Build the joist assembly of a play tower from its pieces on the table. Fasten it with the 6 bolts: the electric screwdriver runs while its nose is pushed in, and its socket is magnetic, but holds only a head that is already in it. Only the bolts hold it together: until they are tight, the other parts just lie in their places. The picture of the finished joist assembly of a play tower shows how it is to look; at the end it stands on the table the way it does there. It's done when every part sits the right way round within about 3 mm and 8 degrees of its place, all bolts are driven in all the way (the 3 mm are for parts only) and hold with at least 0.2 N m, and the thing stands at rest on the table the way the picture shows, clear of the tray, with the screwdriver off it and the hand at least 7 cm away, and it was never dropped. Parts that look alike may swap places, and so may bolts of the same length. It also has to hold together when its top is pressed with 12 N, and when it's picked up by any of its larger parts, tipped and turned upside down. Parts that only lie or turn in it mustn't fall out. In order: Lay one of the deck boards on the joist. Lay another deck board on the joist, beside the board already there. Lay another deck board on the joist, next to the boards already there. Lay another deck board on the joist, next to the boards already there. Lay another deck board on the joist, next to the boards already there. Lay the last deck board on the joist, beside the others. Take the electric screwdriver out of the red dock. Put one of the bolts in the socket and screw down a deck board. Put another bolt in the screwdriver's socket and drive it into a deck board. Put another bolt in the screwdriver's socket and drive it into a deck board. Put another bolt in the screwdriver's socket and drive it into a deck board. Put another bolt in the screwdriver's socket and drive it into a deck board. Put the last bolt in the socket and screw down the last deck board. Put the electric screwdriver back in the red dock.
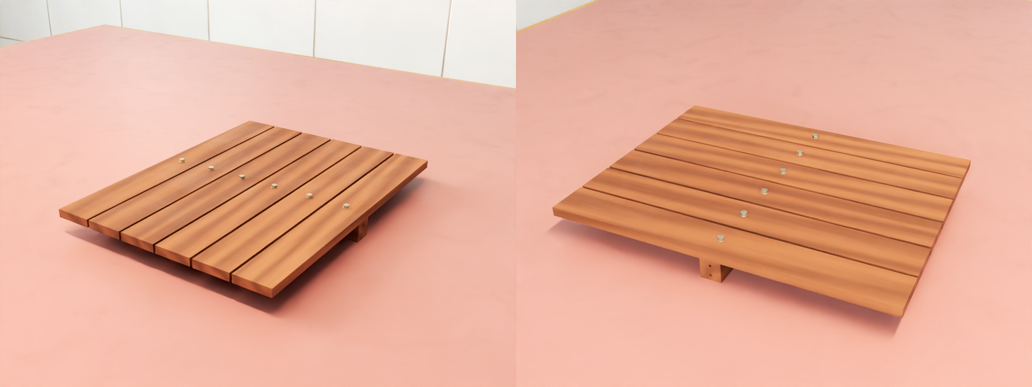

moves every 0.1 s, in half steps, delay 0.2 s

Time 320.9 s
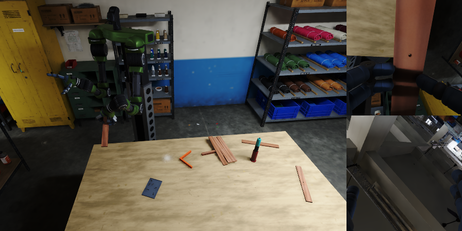C535 R311642550470472409564565459126t500425646i512574647m488574647e341719664 L388708525470594518406474478026t500523627i512480630m488480630e427714587

L583588516496488491500
L586590517496488491500
L584588518494488492500
L579584518494488492500
L577582517496488491500
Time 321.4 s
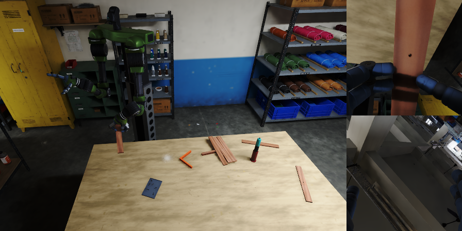C535 R311642550470472409564565459126t500425646i512574647m488574647e341719664 L405728527473596513407478470026t500523627i512480630m488480630e433720602

L577582517496488491500
L581584517496486491500
L582586518494486492500
L582584518494486492500
L579582518494488492500
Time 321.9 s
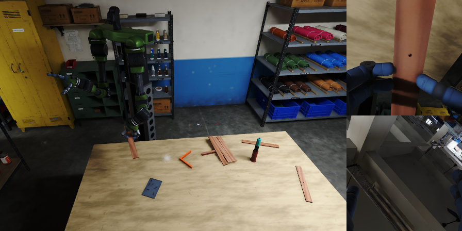C535 R311642550470472409564565459126t500425646i512574647m488574647e341719664 L423746530477597507409482462026t500523627i512480630m488480630e434723613

L578582516496488491500
L579584513496488491500
L580586515496488491500
L581588517493488490500
L580586519493488490500
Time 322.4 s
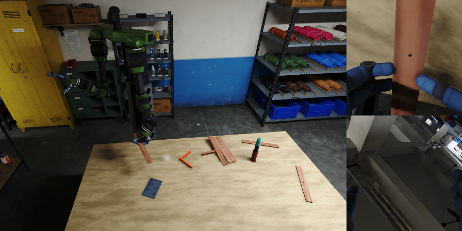C535 R311642550470472409564565459126t500425646i512574647m488574647e341719664 L440765533482598502412485454026t500523627i512480630m488480630e434724620

L579582518494488492500
L578580516496488491500
L573572514496488491500
L559558512497490493500
L540538510
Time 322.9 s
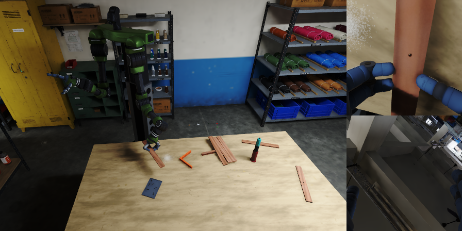C535 R311642550470472409564565459126t500425646i512574647m488574647e341719664 L460786536488599496417488446026t500523627i512480630m488480630e436724621

L521520508
hold
hold
L499498503499500498500
hold
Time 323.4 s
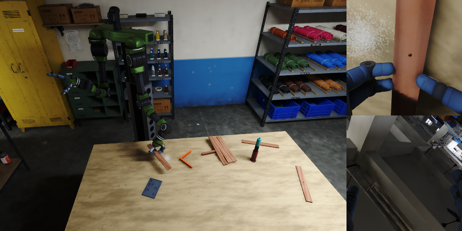C535 R311642550470472409564565459126t500425646i512574647m488574647e341719664 L466793537490599495418489443026t500523627i512480630m488480630e437723620

hold
hold
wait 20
L499510503
L499528503497500499500
L501550502496500500500
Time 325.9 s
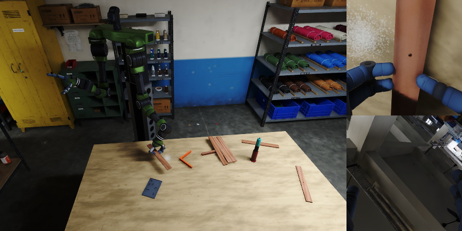C535 R311642550470472409564565459126t500425646i512574647m488574647e341719664 L466793537491599495418490444026t500523627i512480630m488480630e437723620

L504566503
L504566503496500500500
L502556504
L499538503
L498524501
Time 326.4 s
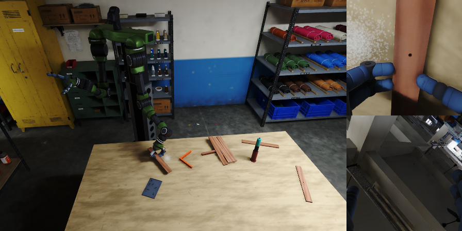C535 R311642550470472409564565459126t500425646i512574647m488574647e341719664 L467803537491599493418488444026t500523627i512480630m488480630e438723618

hold
hold
L501498502
hold
hold
hold
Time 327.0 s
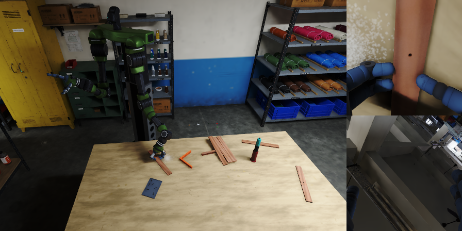C535 R311642550470472409564565459126t500425646i512574647m488574647e341719664 L467809537491599492418488444026t500523627i512480630m488480630e439723616

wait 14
Lt500490495i500508496m500507497
Lt500498500i500502500m500501500
Lt500501500i500499500m500499500
Lt500503500i500497500m500497500
Lt500504500i500496500m500496500
Lt500507502i500491500m500491500
Lt500505501i500491500m500491500
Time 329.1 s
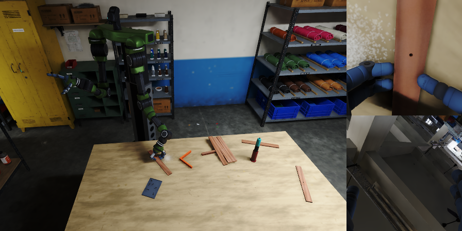C535 R311642550470472409564565459126t500425646i512574647m488574647e341719664 L467809537491599492418488444030t500525627i512478631m488479630e439723616

Lm500491500
Lt500502500i500495500m500493500
Lt500501501
Li500497500m500497501
hold
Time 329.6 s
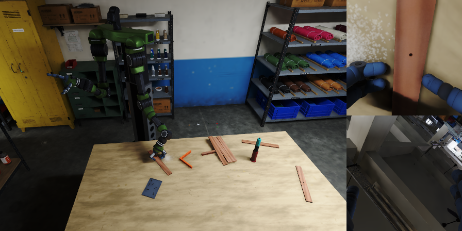C535 R311642550470472409564565459126t500425646i512574647m488574647e341719664 L467809537491599492418488444045t500531629i512469630m488468630e439723616

L500496504
L502484504
L501466502i500501500m500499501
L503440501m500501500
L504424500498504496500i500502500m500502500
L510420497495516485500
L518432491492530473500m500502500
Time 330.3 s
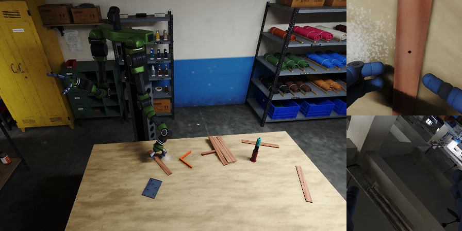C535 R312642550470472409564565459126t500425646i512574647m488574647e341719663 L467804537491599492418488444048t500532630i512468630m488467631e438723618

L525456488489542463500
L530476488487548460500
L527488487487548460500
L524492486489548463500
L522494485492548464500
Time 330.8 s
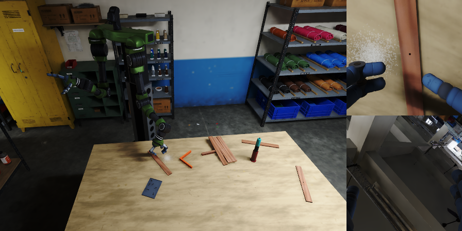C535 R311642550470472409564565459126t500425646i512574647m488574647e341719664 L472792535508599486407502463046t500532630i512469630m488469631e436724621

L522494485494550465500
L518494482495550467500
L516492481496550469500
L511492481499550470500
L507492483499552470500
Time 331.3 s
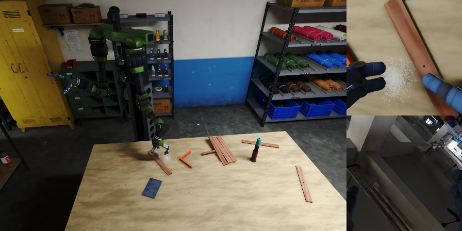C535 R311642550470472409564565459126t500425646i512574647m488574647e341719664 L477791531527592471404529502046t500532630i512469630m488469631e436724620

L506492484500552471500
L503492483502550472500
L501494484503550474500
L499494485506550475500
L498496486507554477500
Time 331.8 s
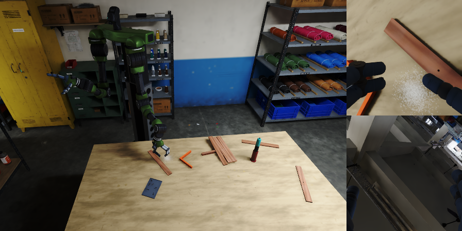C535 R311642550470472409564565459126t500425646i512574647m488574647e341719664 L479789526533585459420549536046t500532630i512469630m488469631e436723619

L498496486508554476500
L496498487509554478500
L492498488510552480500
L489500492513554481500
L488502494515556480500
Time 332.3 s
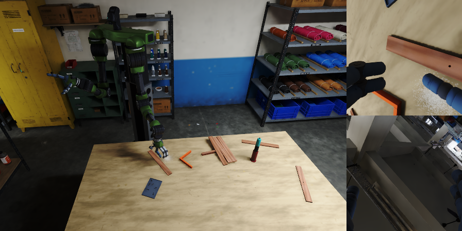C535 R311642550470472409564565459126t500425646i512574647m488574647e341719664 L479789523530582451447557563046t500532630i512469630m488469631e436723617

L489504496516554481500
L488504497516552483500
L487504500519552484500
L487504502521554483500
L487506504524552484500
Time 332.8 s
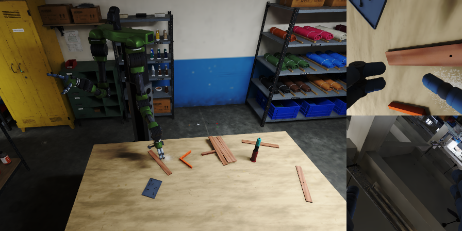C535 R311642550470472409564565459126t500425646i512574647m488574647e341719664 L476790521521584449485554583046t500532630i512469630m488469631e436723614

L487506506524550486500
L489506510525548488500
L492506511526548490500
L493506512530550488500
L493506514532550489500
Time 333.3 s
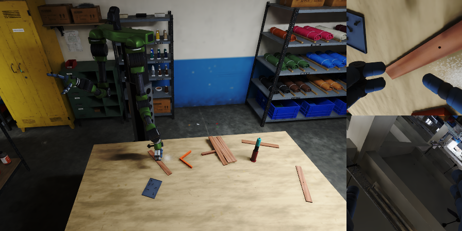C535 R311642550470472409564565459126t500425646i512574647m488574647e341719664 L473792522511591459528537589046t500532630i512469630m488469631e437722610

L494506516532548489500
L495506518536546492500
L498506519539544493500
L500506518541544494500
L501506520539540494500
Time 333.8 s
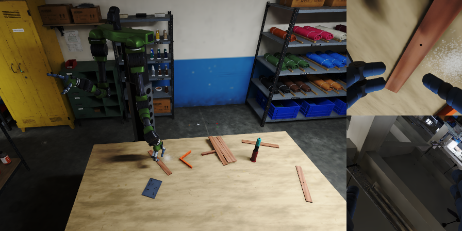C535 R311642550470472409564565459126t500425646i512574647m488574647e341719664 L472794525507597477558515580046t500532630i512469630m488469631e437721606

L500506518535534494500
L498504514527526496500
L498502510519518498500
L499500507511510499500
hold
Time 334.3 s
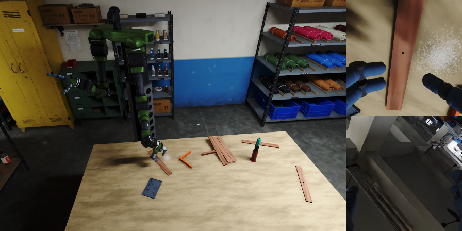C535 R311642550470472409564565459126t500425646i512574647m488574647e341719664 L472795528508600502579493561046t500532630i512469630m488469631e437719599

hold
hold
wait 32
L503510496
L506526488
L508546480
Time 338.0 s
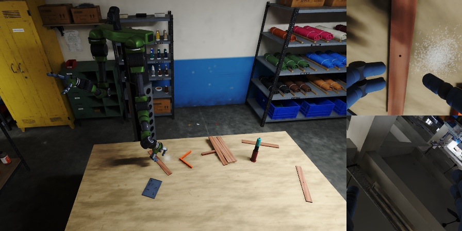C535 R311642550470472409564565459126t500425646i512574647m488574647e341719664 L472796529508599507581490557046t500532630i512469630m488469631e437719597

L510562475e516464431
L510560480
L507548488
L504532498
L501520502
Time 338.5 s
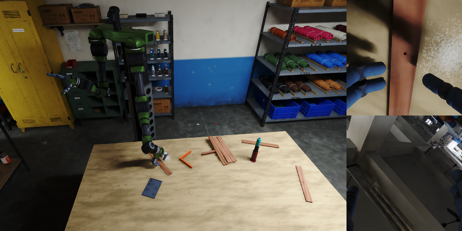C535 R311642550470472409564565459126t500425646i512574647m488574647e341719664 L474806525508599507581489557046t500532630i512469630m488469631e439713587

L500510504
Lt500498500i500501501m500501501
Lt500495500i500504501m500504501
Lt500495500
Lt500495500
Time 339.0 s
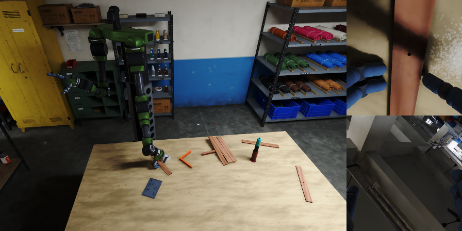C535 R311642550470472409564565459126t500425646i512574647m488574647e341719664 L474810524508600506581490557044t500532630i512470629m488471629e440711583

Lt500501500i500504502m500504502
hold
Li500504502m500504502
Li500504501m500504501
Li500504501m500499501
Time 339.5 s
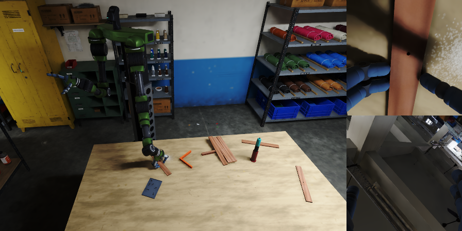C535 R311642550470472409564565459126t500425646i512574647m488574647e341719664 L474810523508600506582491557037t500529630i512475630m488475630e440711583

Li500504501
Lt500499500i500500501m500500501
Lt500491496i500504499m500505499
Lt500485493i500509497m500510497
Lt500482490i500512495m500513495
Lt500487494m500511496
